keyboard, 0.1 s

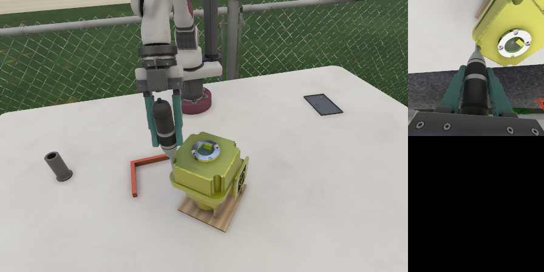R -83 299 338, 3 91 -42, 100 -2 2, 36. Camera 561, -2 65 76, 100 4 0

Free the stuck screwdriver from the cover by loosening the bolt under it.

> x36
